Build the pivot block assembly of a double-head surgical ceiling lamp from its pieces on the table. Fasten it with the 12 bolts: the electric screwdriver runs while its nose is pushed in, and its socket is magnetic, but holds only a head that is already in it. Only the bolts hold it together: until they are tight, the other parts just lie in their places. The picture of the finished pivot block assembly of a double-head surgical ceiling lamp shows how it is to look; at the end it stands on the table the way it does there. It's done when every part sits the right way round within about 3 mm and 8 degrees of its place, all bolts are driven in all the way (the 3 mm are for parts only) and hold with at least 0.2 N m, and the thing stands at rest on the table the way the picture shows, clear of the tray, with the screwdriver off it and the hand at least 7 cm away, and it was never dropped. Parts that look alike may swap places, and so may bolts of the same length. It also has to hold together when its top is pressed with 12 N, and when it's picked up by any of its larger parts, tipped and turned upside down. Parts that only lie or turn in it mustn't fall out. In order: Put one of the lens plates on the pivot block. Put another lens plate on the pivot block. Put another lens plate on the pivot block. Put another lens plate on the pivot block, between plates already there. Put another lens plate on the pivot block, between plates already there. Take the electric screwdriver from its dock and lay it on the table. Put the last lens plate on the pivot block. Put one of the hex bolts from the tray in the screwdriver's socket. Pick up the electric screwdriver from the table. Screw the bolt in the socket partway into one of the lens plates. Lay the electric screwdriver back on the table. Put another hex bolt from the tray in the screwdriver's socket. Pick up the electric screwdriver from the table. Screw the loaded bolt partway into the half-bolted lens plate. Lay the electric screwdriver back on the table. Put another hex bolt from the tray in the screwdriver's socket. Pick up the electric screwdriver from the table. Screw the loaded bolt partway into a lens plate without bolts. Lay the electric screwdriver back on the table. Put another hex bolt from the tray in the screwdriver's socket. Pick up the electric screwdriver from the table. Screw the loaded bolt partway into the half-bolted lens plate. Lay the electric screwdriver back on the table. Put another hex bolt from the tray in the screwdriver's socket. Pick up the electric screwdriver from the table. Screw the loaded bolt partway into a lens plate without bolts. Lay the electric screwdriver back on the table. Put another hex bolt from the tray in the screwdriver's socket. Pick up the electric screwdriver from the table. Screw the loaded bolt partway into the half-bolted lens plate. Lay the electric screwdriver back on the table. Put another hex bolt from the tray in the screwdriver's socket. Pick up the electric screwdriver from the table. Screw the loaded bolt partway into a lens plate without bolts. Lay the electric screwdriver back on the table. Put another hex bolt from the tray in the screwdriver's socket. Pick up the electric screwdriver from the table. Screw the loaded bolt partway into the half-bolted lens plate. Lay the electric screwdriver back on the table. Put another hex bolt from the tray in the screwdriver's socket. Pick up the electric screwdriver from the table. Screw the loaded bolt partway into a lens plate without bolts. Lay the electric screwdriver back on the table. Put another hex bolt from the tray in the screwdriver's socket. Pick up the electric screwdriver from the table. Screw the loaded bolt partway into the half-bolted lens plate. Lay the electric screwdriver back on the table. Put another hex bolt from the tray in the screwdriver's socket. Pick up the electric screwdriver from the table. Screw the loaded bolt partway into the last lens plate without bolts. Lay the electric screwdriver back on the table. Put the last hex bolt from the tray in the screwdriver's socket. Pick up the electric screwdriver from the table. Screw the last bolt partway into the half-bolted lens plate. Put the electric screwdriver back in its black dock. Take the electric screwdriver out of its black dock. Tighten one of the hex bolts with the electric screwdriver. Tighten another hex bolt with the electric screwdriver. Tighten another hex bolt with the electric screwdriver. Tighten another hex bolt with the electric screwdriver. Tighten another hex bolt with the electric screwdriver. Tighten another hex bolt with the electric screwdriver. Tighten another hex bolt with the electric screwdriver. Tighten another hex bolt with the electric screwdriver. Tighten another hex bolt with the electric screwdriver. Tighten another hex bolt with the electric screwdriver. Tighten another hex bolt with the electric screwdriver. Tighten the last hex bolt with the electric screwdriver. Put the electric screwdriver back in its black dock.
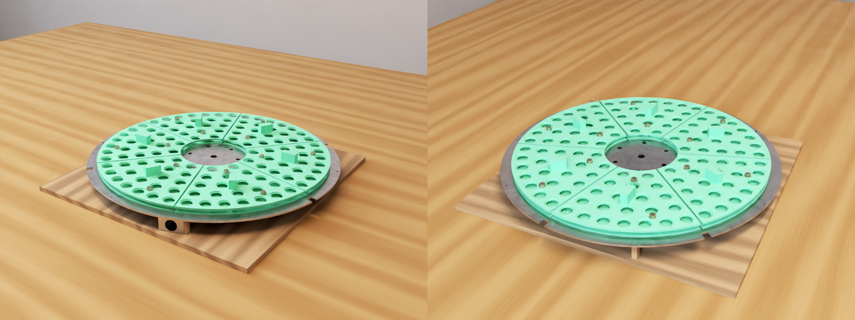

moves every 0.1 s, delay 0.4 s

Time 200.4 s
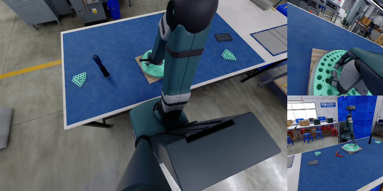C569 R507659384476597507515496599000t518538606i519556607m506545563e525531312

Rm500500501
Rt500503499
R499501499501499499500i500496498
R498502499501497498500t500504499
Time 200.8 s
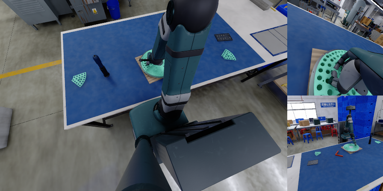C569 R507659384476597507515496599000t518538606i519556608m506545563e525531312

R498503499t501504498m500500499
R499503500501498499500i501496498
R499503500
R499503499
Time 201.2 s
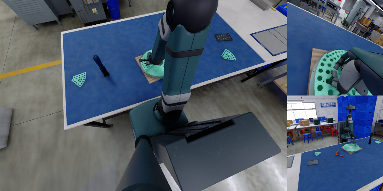C569 R507659384477597508513495599000t518538606i519556607m506545564e525531312

R500502499
R501502500
R500502500
R500502500
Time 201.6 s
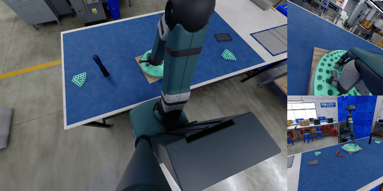C569 R506660384478597508511494599000t518538606i519556608m506545563e524532313

R500500500
hold
hold
hold
